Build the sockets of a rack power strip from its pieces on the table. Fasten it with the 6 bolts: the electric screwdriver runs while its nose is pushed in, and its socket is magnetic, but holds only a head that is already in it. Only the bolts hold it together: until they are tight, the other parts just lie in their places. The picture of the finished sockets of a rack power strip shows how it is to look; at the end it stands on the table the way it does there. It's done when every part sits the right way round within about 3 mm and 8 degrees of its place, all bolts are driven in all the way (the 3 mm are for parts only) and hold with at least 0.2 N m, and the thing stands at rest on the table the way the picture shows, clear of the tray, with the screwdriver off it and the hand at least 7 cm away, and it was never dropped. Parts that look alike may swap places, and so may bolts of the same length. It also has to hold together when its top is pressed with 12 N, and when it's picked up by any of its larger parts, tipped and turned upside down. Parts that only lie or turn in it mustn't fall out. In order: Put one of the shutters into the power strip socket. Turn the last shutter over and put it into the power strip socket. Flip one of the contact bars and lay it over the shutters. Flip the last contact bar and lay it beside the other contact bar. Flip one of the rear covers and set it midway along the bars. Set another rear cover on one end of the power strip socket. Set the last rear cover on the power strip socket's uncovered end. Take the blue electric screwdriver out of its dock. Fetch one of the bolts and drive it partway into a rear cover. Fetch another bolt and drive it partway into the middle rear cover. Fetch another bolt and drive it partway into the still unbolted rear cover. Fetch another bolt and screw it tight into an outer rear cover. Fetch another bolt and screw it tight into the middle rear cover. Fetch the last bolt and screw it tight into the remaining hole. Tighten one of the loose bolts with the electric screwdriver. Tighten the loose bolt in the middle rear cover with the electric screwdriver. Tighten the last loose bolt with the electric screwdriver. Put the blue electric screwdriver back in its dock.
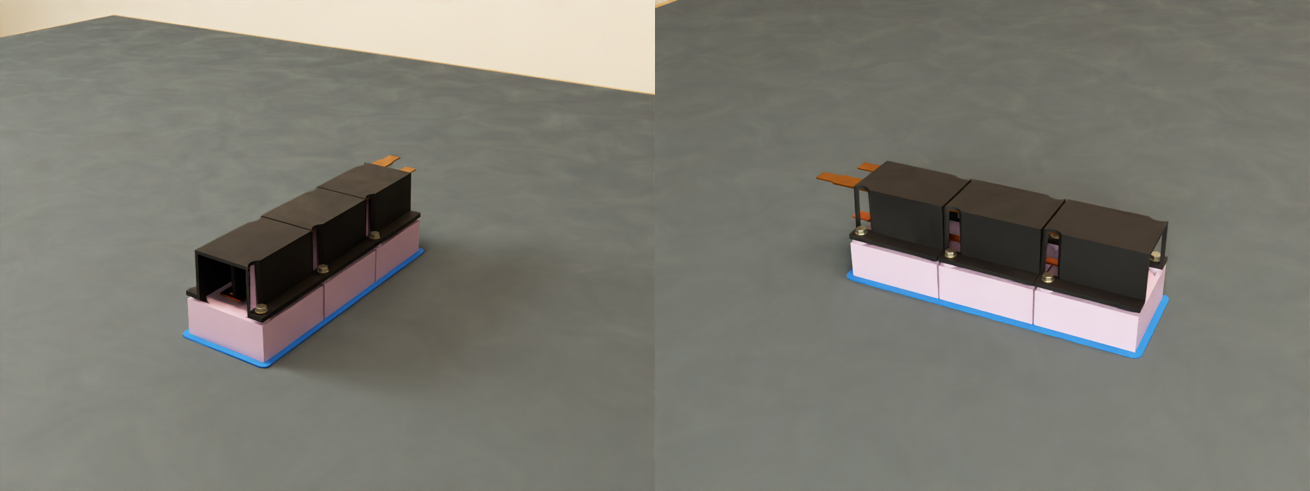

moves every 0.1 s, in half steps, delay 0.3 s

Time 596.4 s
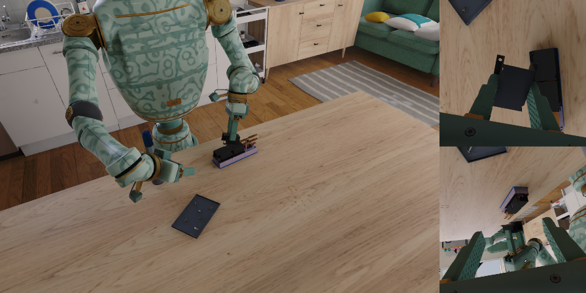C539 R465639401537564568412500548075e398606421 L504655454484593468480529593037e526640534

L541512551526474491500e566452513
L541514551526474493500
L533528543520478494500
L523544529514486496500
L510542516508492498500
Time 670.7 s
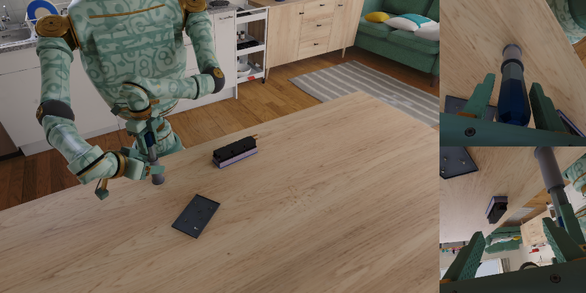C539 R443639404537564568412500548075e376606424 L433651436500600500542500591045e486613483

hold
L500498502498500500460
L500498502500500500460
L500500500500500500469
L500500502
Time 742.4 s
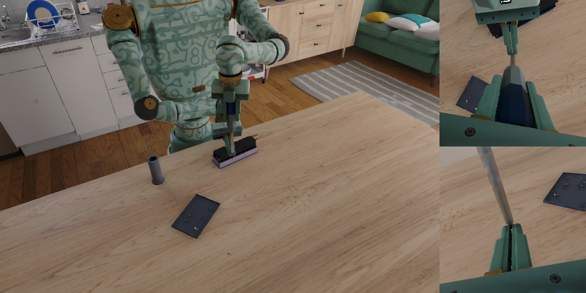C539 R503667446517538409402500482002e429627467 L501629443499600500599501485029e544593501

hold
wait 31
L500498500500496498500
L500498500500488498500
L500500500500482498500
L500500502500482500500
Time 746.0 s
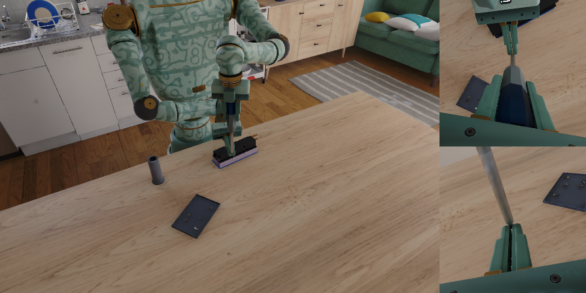C539 R503667445517538409402500482002e429627467 L501629443499600500599501485029e544593501

L500498504500480500500
L500498504500478498500
L498496500500478498500
L498496500500478498500
R500500500 L498498502500474500500
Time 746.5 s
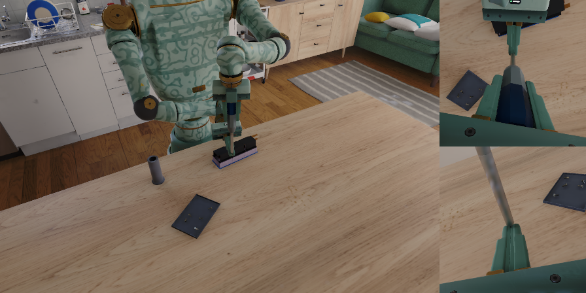C539 R503667445517538409402500482000e429627467 L501629443498600500600502502029e545592501

L500498502500468500500
R500498502 L500496502500510500500
hold
hold
hold
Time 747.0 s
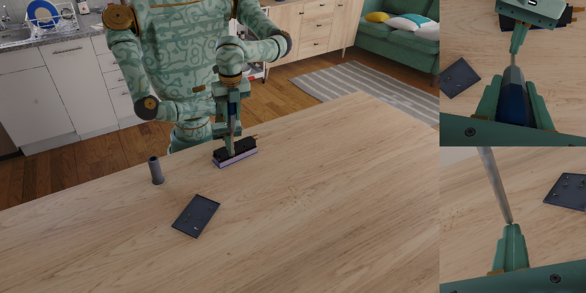C539 R503667445517537409402500482000e429627467 L501629443500600499597501524029e546590500

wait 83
R500498500500500500514
R500498500500500500510
hold
hold
hold
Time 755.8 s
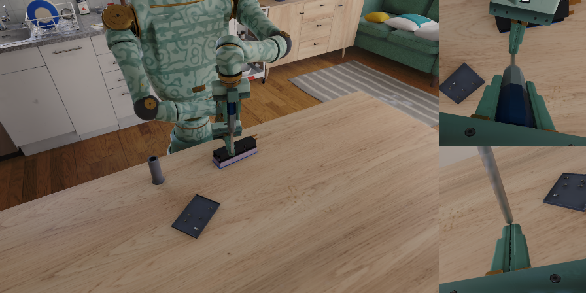C539 R503667446517538409402500482013e429627467 L501629443499600499599501514029e545590500

R498496508 L498492502500498500500
R494490522 L496482504500496500500
R489486540504500500500 L486486510500488500500
R479488558510500502500 L474502519500476500500
R469494565518500504500 L469512525502468500500
R461504561526498505500 L467514527502464500500
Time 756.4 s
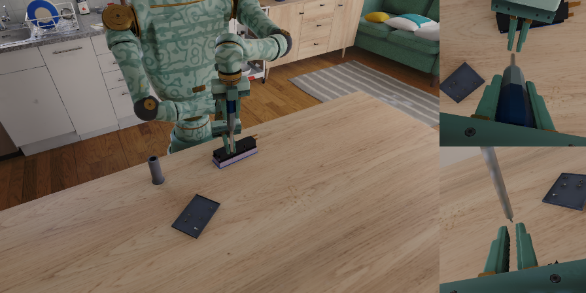C539 R502665449517538409402500482010e429628468 L501627443499600499599501516029e546589500

R467516539524498505500 L467518525502466500500
R478526510518500504500e482500492 L467524525500466500500
R492526492510502502500 L476526519500476500500
R498518484 L488526510
R502510488 L496518504502498502500
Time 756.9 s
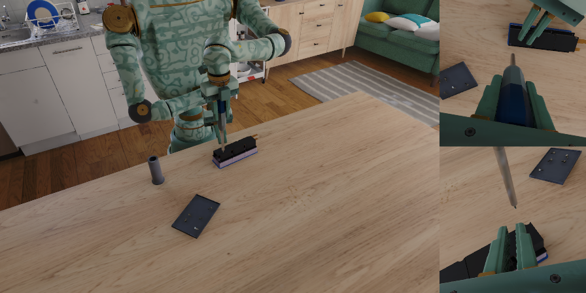C539 R495666462516554417402500480010e421635474 L493631449500600500591500542029e545588500

hold
hold
hold
hold
hold
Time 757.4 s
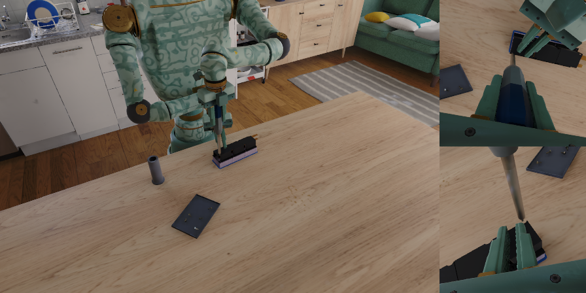C539 R494670459515557419402500481010e420633471 L490637451499600501585501552029e544591500

hold
hold
hold
hold
hold
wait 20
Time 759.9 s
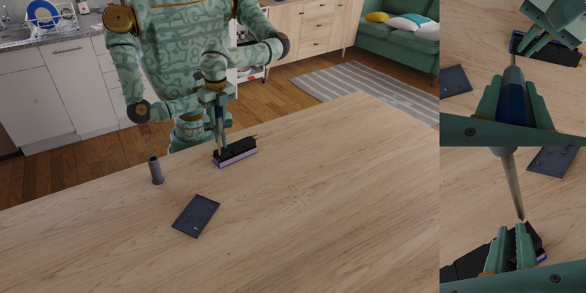C539 R494670459515557419402500481010e420633471 L490637451499600501585501552029e544591500

hold
hold
hold
hold
hold
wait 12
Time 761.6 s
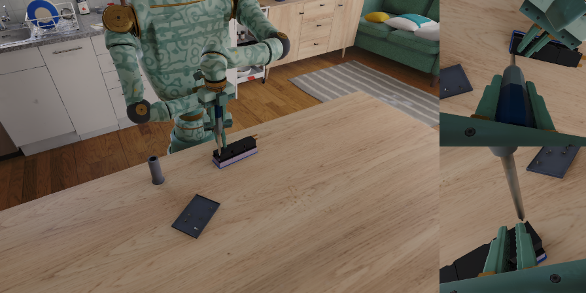C539 R494670459515557419402500481010e420633471 L490637451499600501585501552029e544591500

hold
hold
hold
hold
hold
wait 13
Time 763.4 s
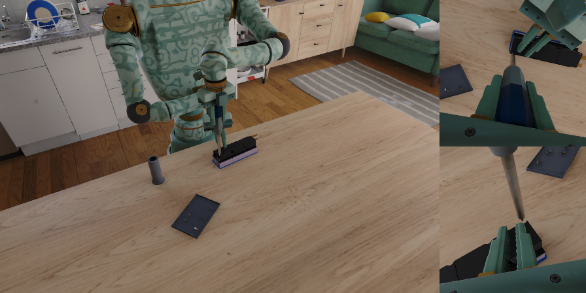C539 R494670459515557419402500481010e420633471 L490637451499600501585501552029e544591500

hold
hold
hold
hold
hold
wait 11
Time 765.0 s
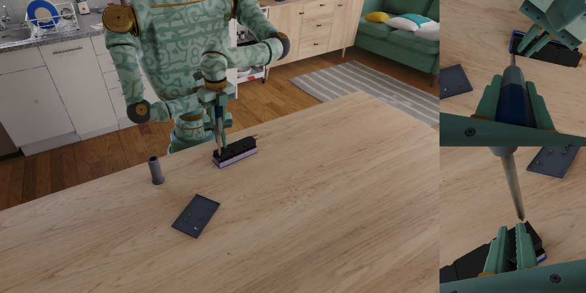C539 R494670459515557419402500481010e420633471 L490637451499600501585501552029e544591500

hold
hold
hold
hold
hold
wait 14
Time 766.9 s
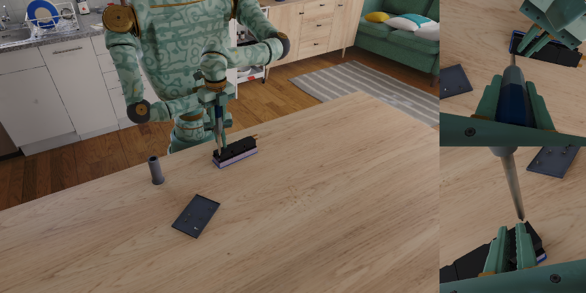C539 R494670459515557419402500481010e420633471 L490637451499600501585501552029e544591500

hold
hold
hold
hold
hold
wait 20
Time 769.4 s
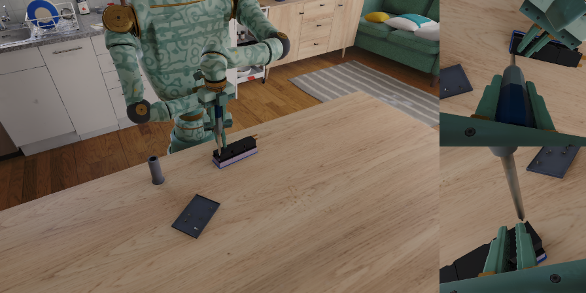C539 R494670459515557419402500481010e420633471 L490637451499600501585501552029e544591500

hold
hold
hold
hold
hold
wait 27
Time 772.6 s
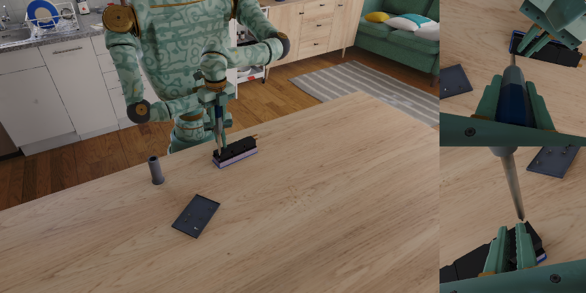C539 R494670459515557419402500481010e420633471 L490637451499600501585501552029e544591500

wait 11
L500502498
L502506496
L500508498
L498508500e494514502
L498508500
L500508500
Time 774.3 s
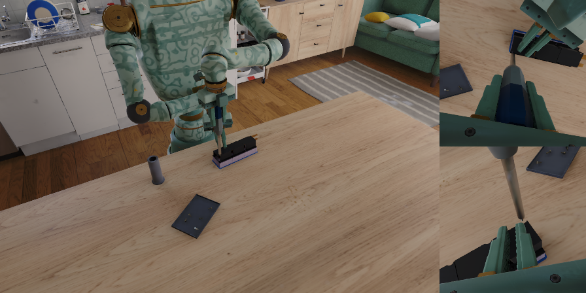C539 R494670459515557419402500481010e420633471 L491637450499600501585500552029e544592500

L500506500
L498508502
L498508502
L498508502
L500506502
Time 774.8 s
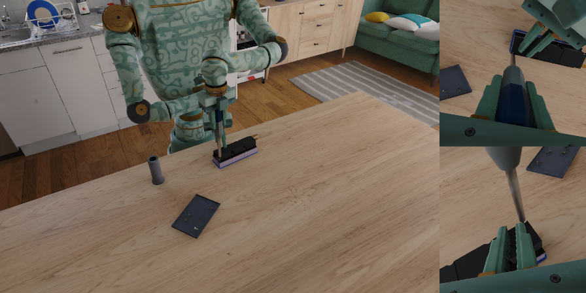C539 R494670459515557419402500481010e420633471 L491640450499600501585501552029e543595501

L500506502
L500504502
L500502502
L500500500
L500500500
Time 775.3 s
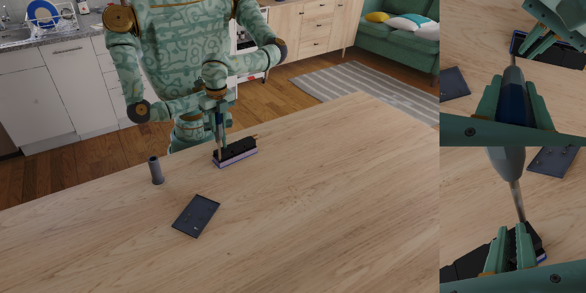C539 R494670459515557419402500481010e420633471 L490643450499600501585501552029e543597501

L500500500
L498502500
L498502502
hold
L500500502
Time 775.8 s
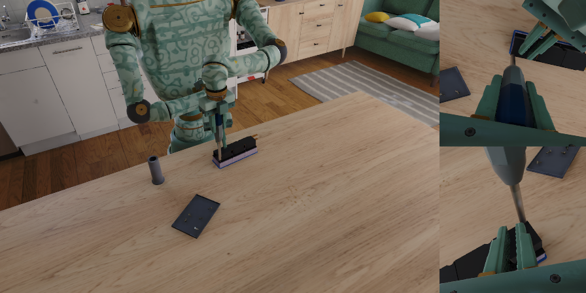C539 R494670459515557419402500481010e420633471 L490644450499600501585501552029e543597502

hold
L500500500
L502500500
L500500500
L500500500
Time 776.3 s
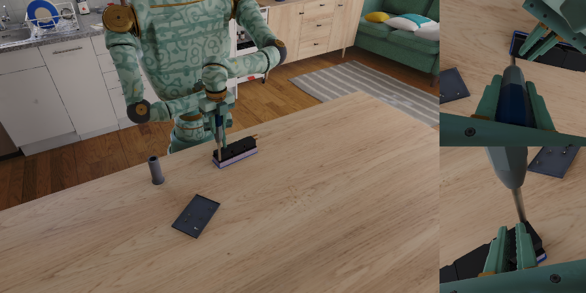C539 R494670459515557419402500481010e420633471 L490645450499600501585501552029e542598502

hold
L498500502
hold
L500498500
hold
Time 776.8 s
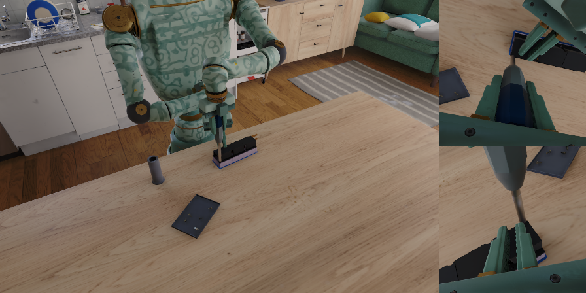C539 R494670459515557419402500481010e420633471 L490646450499600501585500552029e542598502

hold
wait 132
L498500500
hold
L500500498498500500500
hold
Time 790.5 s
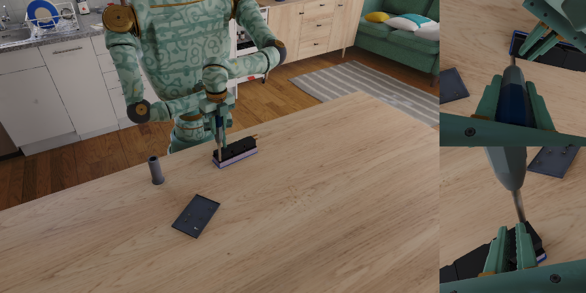C539 R494670459515557419402500481010e420633471 L490646450499600501585500552029e542598502

hold
L500502500
hold
L500506500
L500512500
L500512498
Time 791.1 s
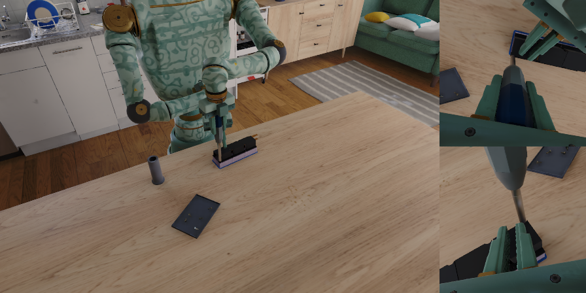C539 R494670459515557419402500481010e420633471 L490646450499600501585500552029e542598502

L500510498
hold
hold
hold
hold
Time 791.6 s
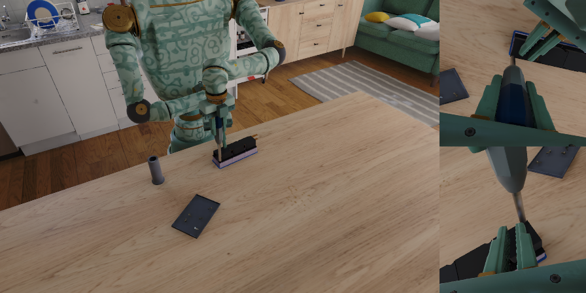C539 R494670459515557419402500481010e420633471 L490647450499600502586500552029e542599502

hold
hold
hold
hold
hold
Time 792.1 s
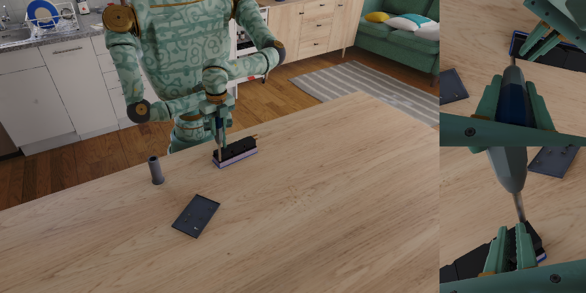C539 R494670459515557419402500481010e420633471 L490647450499600502586500552029e542599502

hold
R500502500
R500508500
R502510500
R500508500
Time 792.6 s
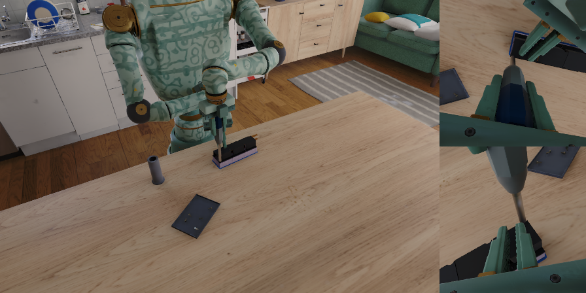C539 R494670459515557419402500481010e420633471 L490647450499600502585500552029e542599502

R500508500
L500502500
R500506500 L500498500
L500498498
hold
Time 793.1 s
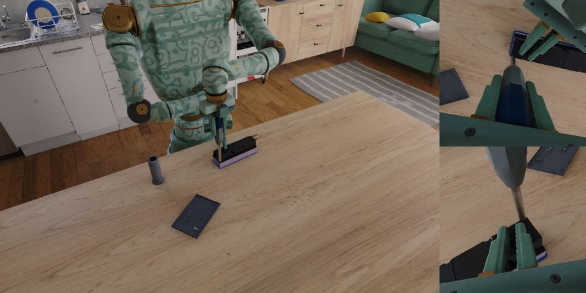C539 R494672459515557419402500481010e421633471 L490647450499600502586500552029e542599502

hold
hold
hold
hold
hold
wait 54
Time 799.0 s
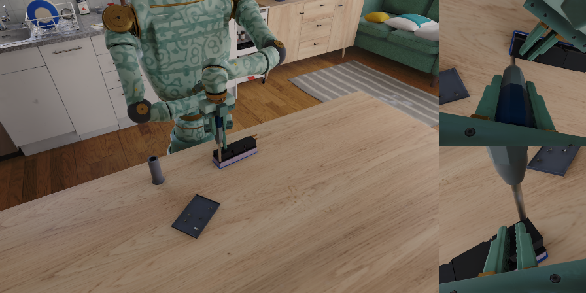C539 R494672459515556419402500481010e421633471 L490646450499600501585500552029e542598502

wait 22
L500498498
L500494498
L500488500
L500482498
L500480498
R496502504 L500480500
R494494514 L500480500
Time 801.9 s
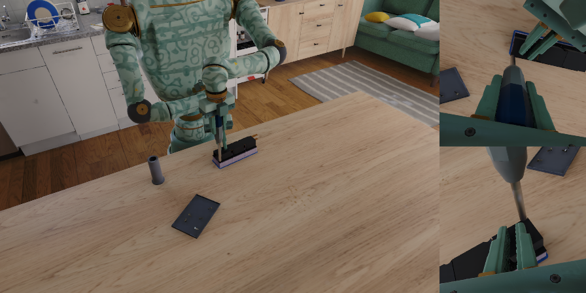C539 R494672459515557419402500481010e421633471 L490645450499600501585501552029e542598502

R490482520502502498500 L500478502
R482472520502508492500 L498472504
R470472507504516486500 L498472504
R462484487506522480500 L498476504
R459494473505524476500 L500484502
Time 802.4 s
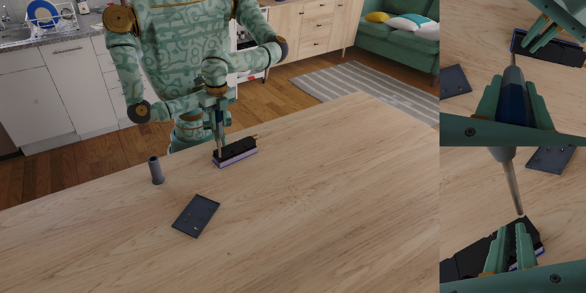C539 R493669462515557419402501482010e420635473 L491640450499600500585501552029e543594501

R459498469505526474500
R459498469507528474500
R459498469507528474500e462498495
R459496471507526474500
R459496471505526476500
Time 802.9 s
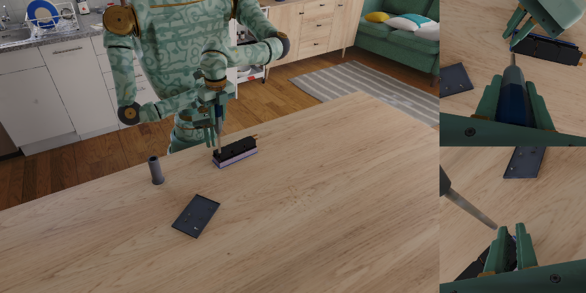C539 R483666457510559420403522504010e410637475 L491635450499600500585501552029e544591500

R457496471505528476500
R457498471507526474500
R455498471507526474500
R457498471505526476500
R459498471505526476500e462490497
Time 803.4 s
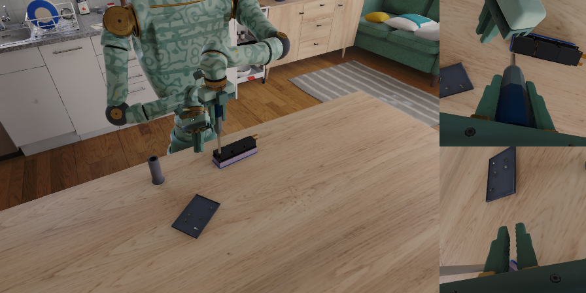C539 R471665448505563423415543530010e399637475 L491635450499600500585501552029e544591500

R459498471507528474500
R459498471507526474500
R459498471507526476500
R463496471507526476500
R467498471507526476500
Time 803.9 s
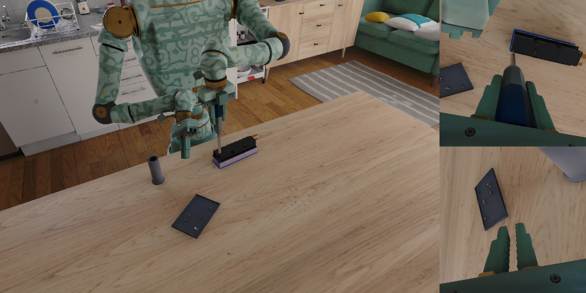C539 R460665440502568426438559552010e387635475 L491636450499600500585501552029e544591500

R471500467509526476500e474484493
R477500465511526476500
R483500460511526476500
R491502458511526476500
R501504456513526476500
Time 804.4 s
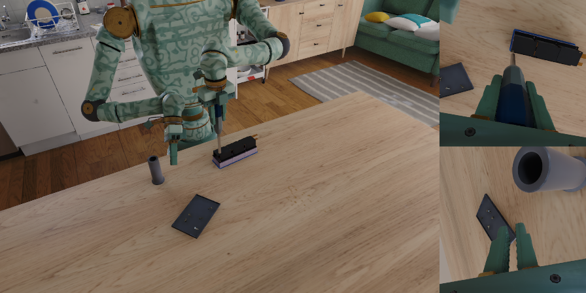C539 R450665431501573432468565569010e378631474 L490635450499600500585501552029e544591500

R513506454515524476500
R521506450517524476500
R529506445519522478500
R531506445519522478500
R531506445519522478500
